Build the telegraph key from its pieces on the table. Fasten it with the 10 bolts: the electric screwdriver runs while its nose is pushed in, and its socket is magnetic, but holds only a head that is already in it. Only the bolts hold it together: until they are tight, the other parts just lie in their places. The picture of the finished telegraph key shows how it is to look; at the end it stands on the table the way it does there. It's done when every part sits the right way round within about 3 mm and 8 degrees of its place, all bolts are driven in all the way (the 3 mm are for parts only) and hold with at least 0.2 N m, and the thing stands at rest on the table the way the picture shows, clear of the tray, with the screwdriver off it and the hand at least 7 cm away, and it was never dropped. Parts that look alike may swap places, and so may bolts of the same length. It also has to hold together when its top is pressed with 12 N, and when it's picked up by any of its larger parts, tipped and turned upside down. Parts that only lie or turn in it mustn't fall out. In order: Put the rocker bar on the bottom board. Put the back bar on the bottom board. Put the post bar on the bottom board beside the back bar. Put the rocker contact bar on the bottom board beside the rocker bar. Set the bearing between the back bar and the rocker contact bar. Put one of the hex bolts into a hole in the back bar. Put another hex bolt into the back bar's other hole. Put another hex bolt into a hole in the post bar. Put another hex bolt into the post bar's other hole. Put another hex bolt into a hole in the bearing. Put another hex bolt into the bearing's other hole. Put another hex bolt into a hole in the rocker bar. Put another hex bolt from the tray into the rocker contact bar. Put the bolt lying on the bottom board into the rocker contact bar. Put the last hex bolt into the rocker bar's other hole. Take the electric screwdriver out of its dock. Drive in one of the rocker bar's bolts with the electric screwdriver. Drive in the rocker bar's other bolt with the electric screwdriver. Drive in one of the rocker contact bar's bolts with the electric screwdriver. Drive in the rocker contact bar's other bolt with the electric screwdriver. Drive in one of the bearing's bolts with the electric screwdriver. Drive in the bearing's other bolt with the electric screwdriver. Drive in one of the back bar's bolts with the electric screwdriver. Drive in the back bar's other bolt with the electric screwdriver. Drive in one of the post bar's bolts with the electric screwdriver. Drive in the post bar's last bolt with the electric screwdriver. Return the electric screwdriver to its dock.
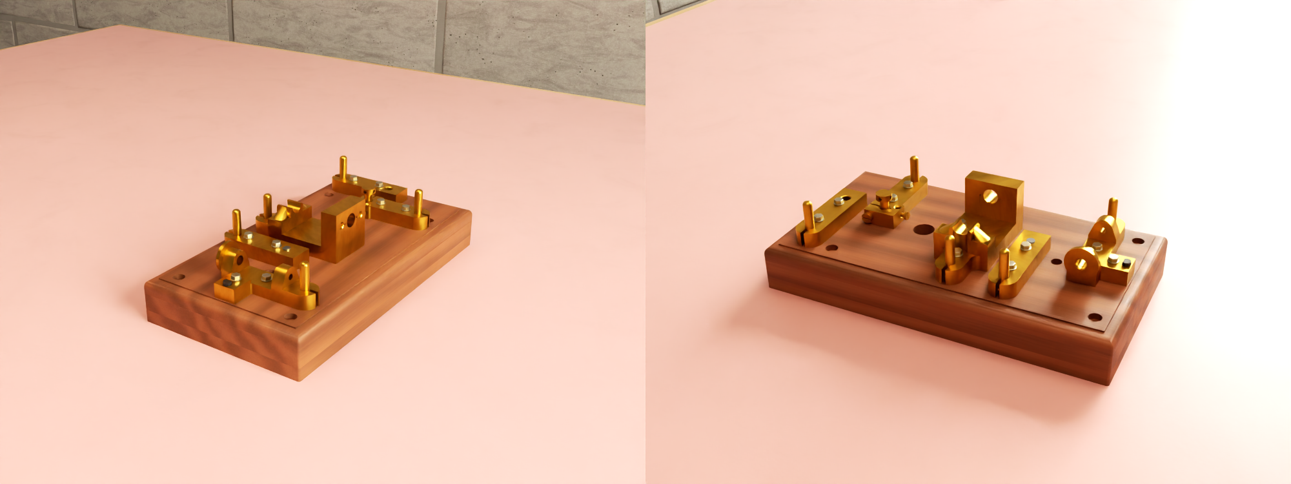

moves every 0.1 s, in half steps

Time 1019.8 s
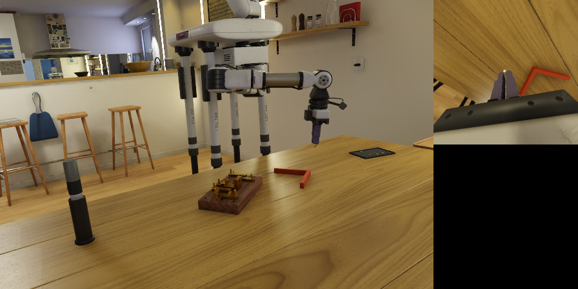C514 R588577533493600504502504400005e503512541

R411502462501464477500
R415504461503464476500
R413502458504464478500
R411500456505462479500
R411500456507462478500
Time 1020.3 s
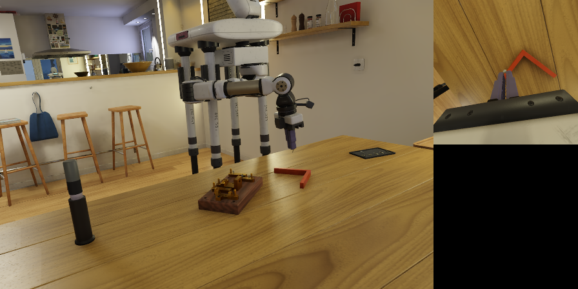C514 R562577520515598509540503408005e477522560

R411500456510464478500
R410504455511464479500
R410506455511462479500
R413504458512462481500
R417504462514462482500
